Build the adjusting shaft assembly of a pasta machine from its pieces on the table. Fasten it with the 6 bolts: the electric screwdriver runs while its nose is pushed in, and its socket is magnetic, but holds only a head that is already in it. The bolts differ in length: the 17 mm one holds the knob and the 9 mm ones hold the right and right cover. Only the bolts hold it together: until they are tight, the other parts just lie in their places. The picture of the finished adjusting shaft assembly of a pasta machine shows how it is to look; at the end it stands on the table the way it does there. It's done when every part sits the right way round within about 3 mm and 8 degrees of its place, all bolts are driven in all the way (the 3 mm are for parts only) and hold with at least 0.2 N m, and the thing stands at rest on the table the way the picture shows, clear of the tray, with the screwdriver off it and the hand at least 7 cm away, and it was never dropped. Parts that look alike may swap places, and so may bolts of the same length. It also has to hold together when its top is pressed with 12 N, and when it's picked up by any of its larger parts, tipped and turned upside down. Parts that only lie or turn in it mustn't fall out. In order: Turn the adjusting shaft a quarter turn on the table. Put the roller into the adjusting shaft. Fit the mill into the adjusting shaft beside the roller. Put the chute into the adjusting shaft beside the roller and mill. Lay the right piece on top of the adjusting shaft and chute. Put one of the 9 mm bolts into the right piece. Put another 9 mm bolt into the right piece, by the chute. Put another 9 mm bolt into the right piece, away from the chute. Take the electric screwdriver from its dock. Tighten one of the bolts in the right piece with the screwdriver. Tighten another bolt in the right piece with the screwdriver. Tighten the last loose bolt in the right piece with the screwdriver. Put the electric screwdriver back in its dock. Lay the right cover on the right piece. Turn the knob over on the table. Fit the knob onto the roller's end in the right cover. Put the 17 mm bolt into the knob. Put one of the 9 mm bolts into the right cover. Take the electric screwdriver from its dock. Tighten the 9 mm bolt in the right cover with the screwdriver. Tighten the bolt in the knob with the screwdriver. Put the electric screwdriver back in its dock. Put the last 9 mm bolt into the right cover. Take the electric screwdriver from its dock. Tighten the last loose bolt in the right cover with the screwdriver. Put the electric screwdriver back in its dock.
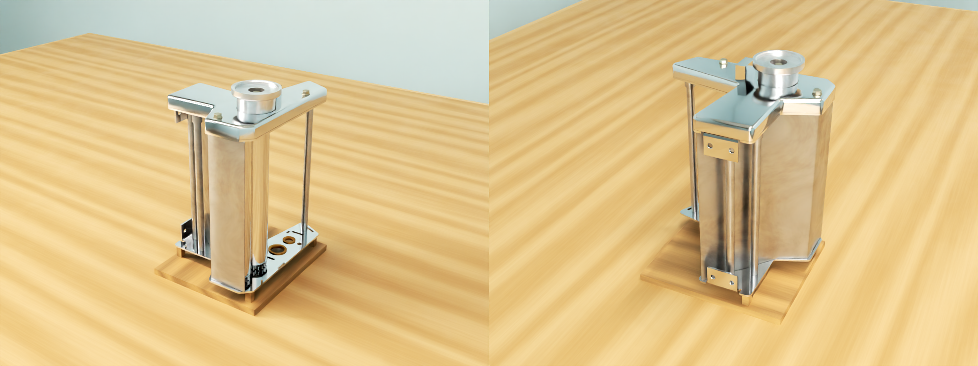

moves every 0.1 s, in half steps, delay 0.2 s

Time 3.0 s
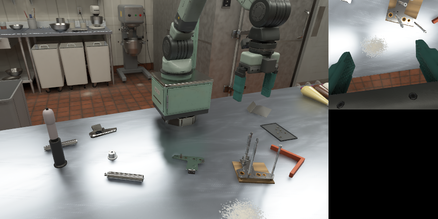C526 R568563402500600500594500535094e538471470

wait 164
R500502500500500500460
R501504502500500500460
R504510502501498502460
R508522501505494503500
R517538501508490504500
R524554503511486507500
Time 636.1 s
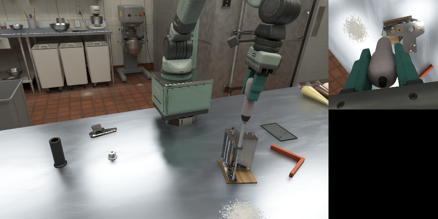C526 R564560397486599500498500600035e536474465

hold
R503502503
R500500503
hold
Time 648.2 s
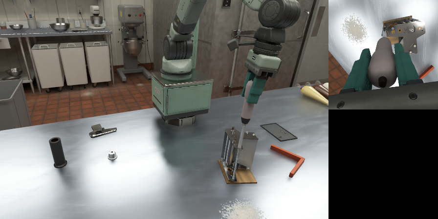C526 R564563397486599500498499600035e536474464

hold
hold
hold
hold
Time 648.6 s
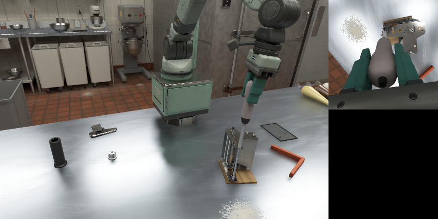C526 R564563397486599500498499600035e536474464

hold
hold
hold
hold
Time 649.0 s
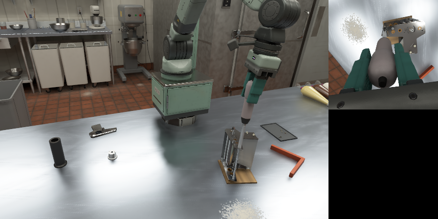C526 R564563397486599500498499600035e536474464

hold
hold
R498504501
R500500500
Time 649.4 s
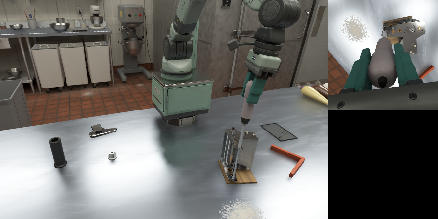C526 R564563397486599500498499600035e536474464

R500496500
R500492500
R498488501
R498482501
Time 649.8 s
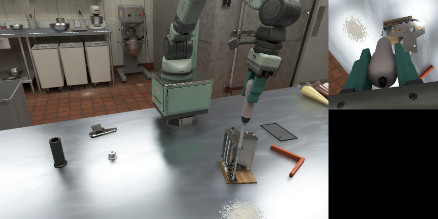C526 R564562397486599500498499600035e536474465

R500478500
R502484499
R505484503
R515484511
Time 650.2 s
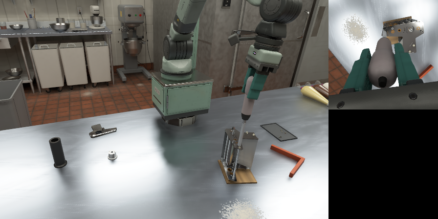C526 R564559397486599500498500600035e536474465

R528484521
R539486530
R547490536500500497500
R553494544
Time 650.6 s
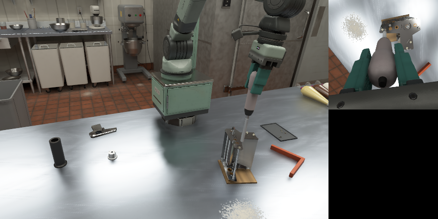C526 R567556400486599500498500600034e537472467

R553498547
R550502547
R539506540
R529508531
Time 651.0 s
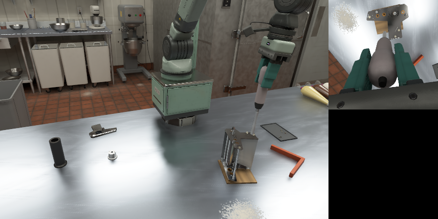C526 R578555409487599500498500600034e540471471

R517510520
R508510509
R503506503502500499500
hold
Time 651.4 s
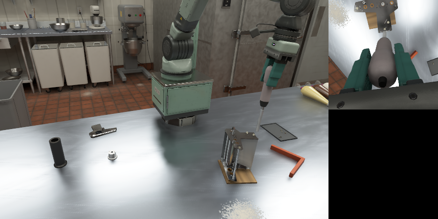C526 R585557416487599500498500600034e542470474

hold
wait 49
R499500498
R495500497
R492500496
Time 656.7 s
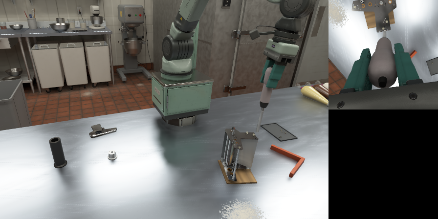C526 R585558416487599501498499600034e542470474

R490502498
R490502498
R492502496
R495500497
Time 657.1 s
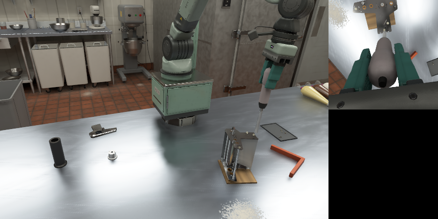C526 R584558415487599501498499600034e541470473

R497500500
R498500501
hold
hold
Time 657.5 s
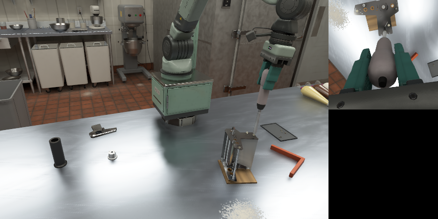C526 R582559415487599501498499600034e541470473

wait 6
R500500500
hold
R500502500
hold
hold
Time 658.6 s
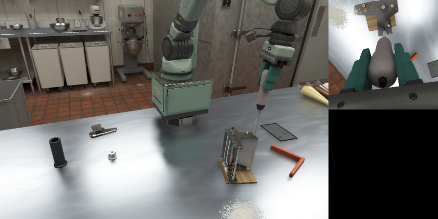C526 R582559415487599501498499600034e541470473

R502500499
R502502499
hold
R500498500
